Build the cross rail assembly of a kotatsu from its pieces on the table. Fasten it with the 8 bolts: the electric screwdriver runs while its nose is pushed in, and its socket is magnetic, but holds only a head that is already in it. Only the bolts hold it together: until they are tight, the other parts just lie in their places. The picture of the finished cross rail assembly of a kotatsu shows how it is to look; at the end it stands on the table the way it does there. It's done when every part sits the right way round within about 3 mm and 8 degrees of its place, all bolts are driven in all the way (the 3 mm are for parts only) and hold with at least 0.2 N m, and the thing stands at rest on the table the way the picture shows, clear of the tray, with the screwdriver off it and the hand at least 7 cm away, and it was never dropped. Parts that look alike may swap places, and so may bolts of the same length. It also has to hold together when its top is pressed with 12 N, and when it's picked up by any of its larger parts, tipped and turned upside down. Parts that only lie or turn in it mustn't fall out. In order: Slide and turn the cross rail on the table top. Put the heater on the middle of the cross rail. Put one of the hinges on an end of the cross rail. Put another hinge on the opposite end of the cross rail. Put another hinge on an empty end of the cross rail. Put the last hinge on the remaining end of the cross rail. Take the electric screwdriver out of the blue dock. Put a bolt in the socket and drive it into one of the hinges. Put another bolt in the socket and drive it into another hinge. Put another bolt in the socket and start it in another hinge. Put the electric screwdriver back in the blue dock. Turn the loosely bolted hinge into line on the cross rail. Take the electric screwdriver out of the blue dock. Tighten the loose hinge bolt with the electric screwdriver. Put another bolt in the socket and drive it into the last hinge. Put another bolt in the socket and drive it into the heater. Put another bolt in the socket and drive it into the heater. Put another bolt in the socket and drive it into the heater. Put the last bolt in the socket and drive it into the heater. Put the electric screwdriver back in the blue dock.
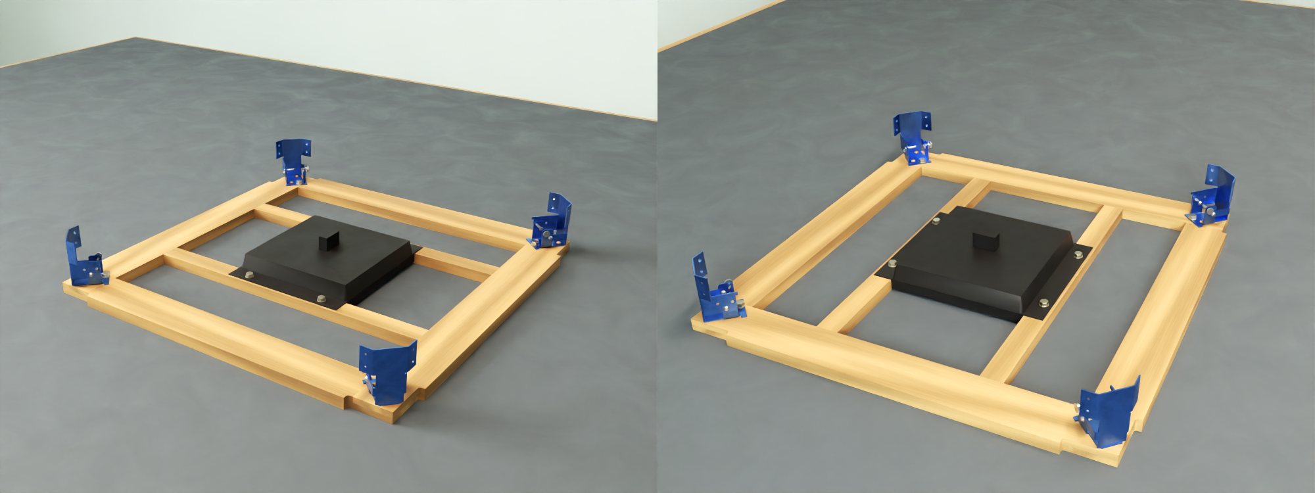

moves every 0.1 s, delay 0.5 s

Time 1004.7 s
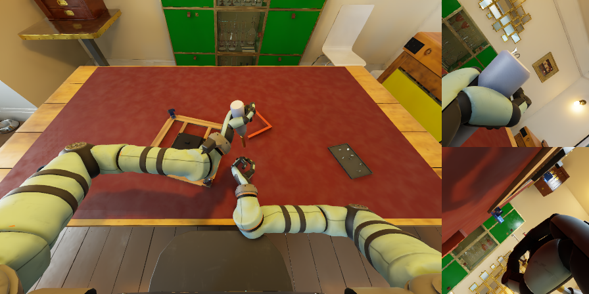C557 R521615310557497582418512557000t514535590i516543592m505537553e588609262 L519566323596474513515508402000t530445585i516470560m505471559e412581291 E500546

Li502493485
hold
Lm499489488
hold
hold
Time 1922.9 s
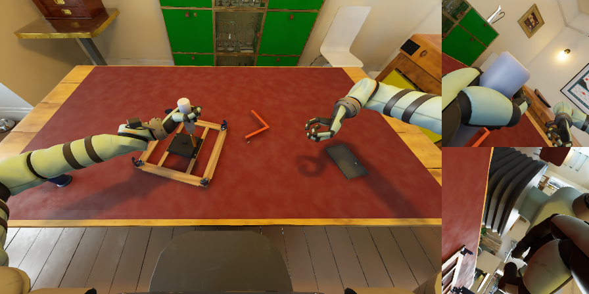C557 R568590329408538512489506401002t514529591i515550592m505537562e618546279 L484574326598495479479506402000t530445585i516471561m505472560e381570269 E500546

hold
hold
hold
hold
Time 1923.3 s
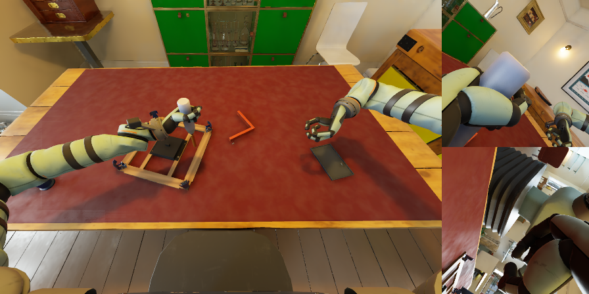C557 R565591329408536512489505401002t515529591i515550592m505537562e612546278 L482573326598496479479506402000t531445586i516471561m505472560e374570267 E500546

hold
hold
Lt498495496
hold
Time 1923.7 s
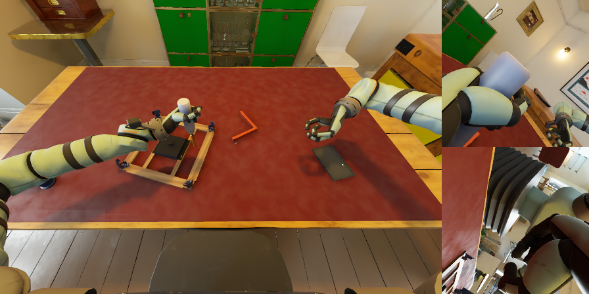C557 R567590329408537512489505401002t515529591i515550592m505537562e616546279 L484573326598495479479506402000t531445586i516471561m505472560e379570268 E500546

hold
hold
hold
Lt498495498
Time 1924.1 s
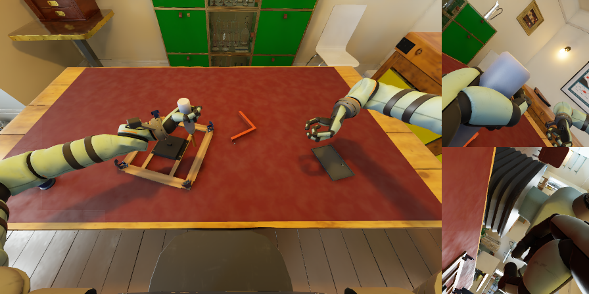C557 R567590329408537512489505401002t514529591i515550592m505537562e616546279 L484573326598495479479506402000t530445585i516471561m505472560e378570268 E500546

hold
Lm500491487
hold
hold
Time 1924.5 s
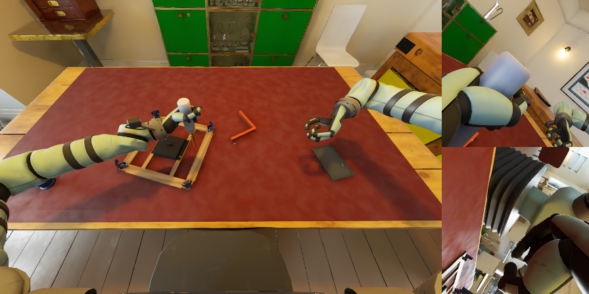C557 R567590329408537512489505401002t515529591i515550592m505537562e615546279 L484573326598495479479506402000t530445585i516471561m505472560e378570268 E500546

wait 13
Lt498495496
hold
hold
hold
R501499498500501499500
R505502497498503497500
R511505496495506494500
R520509494492511489500 Lm500490487
R526512492490515486500 Lt498496498
R528513492489516485500
R529513493488516484500
R528513493488516484500
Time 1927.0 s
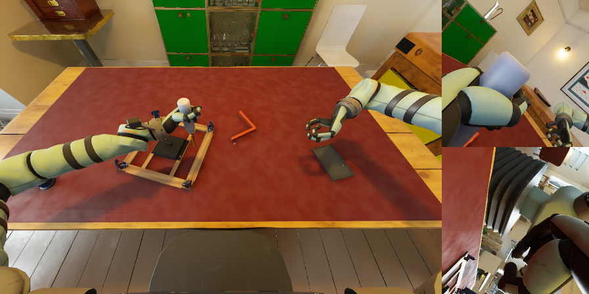C557 R569591328410541514486503401002t514529591i515550592m505537562e617546277 L484573326598495479479506402000t530445585i516471561m505472560e378570268 E500546

R527514493488516484500
R527514493488516483500
R528514493489516483500
R528515493489516484500
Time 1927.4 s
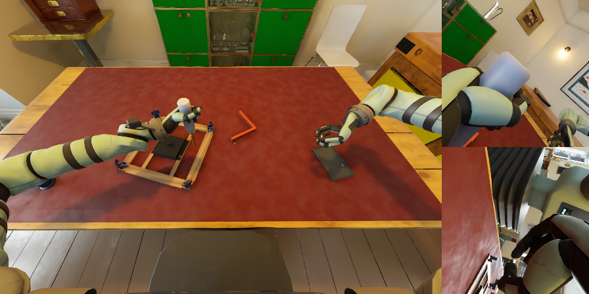C557 R581598326425562525464494407002t515529591i515550592m505537562e621543270 L484573326598495479479506402000t530445585i516471561m505472560e378570268 E500546

R527515493488516484500
R527514494488516483500
R527514494489516483500
R526515494489516484500
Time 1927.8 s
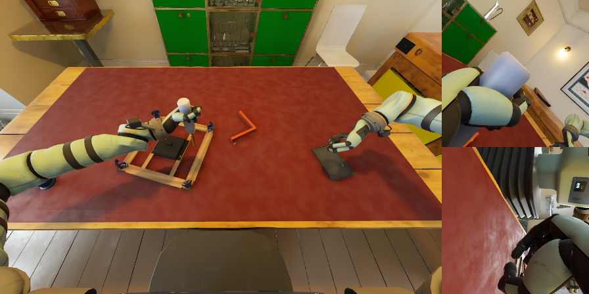C557 R594605324451582528440490421002t515529591i515550592m505537562e623541266 L484573326598495479479506402000t530445585i516471561m505472560e378570268 E500546

R524516495489515485500
R521519496491513487500
R515519496494509490500
R508515497497504495500
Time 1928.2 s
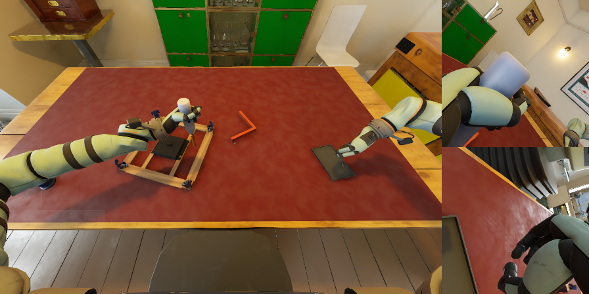C557 R609613321483597519418497443002t515529591i515550592m505537562e624541264 L484573326598495479479506402000t530445585i516471561m505472560e378570268 E500546

R502510499499501498500e496505508
hold
R499499499
hold
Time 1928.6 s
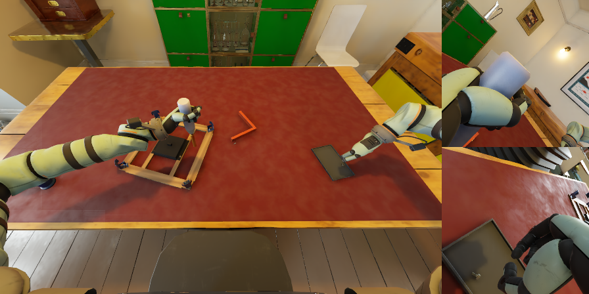C557 R618621319503600507409506459002t515529591i515550592m505537562e623544267 L484573326598495479479506402000t530445585i516471561m505472560e378570268 E500546

hold
hold
hold
Li502491485
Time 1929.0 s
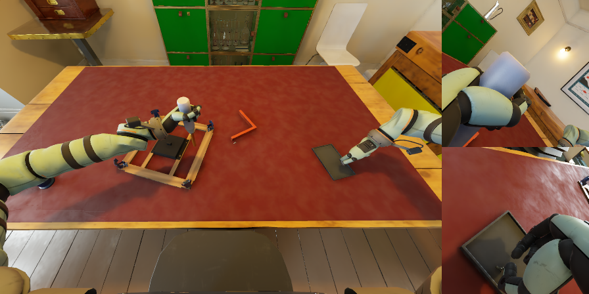C557 R619624318506600505408508461002t515529591i515550592m505537562e622544268 L484572325598495479479506402000t530445585i516471561m505472560e378570268 E500546

Lm500490488
hold
hold
hold
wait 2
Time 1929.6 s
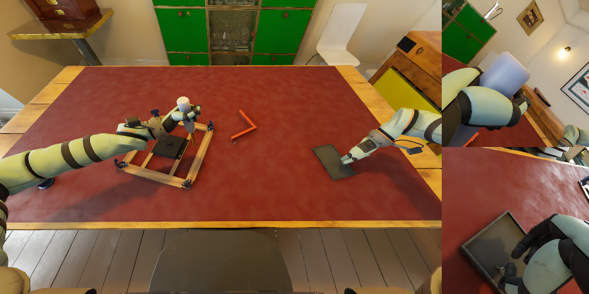C557 R619624318506600506408508461002t515529591i515550592m505537562e622544268 L484573326598495479479506402000t530445585i516471561m505472560e378570268 E500546

hold
hold
hold
hold
hold
hold
hold
hold
hold
hold
Lt498495498
Lm500490487
hold
Lt498495497
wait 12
Lt498495496
hold
hold
hold
hold
hold
Lt498496498
R499499499 Li501492484m500491487
R500502499
R501506499
R501508499501499500500
R501508499
R500506499
R500503499
R500502499 Li502492484
R499501499
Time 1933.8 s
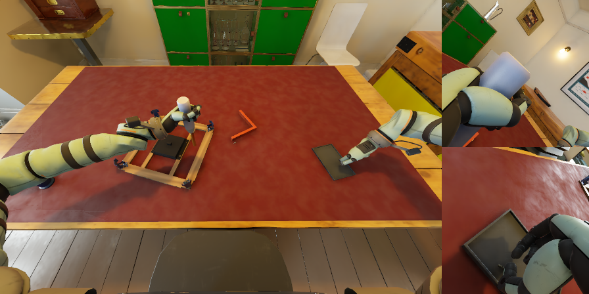C557 R619627319506600506409508460002t515529591i515550592m505537562e622546269 L484573326598495479479506402000t530445585i516471561m505472560e378570268 E500546

hold
hold
hold
hold
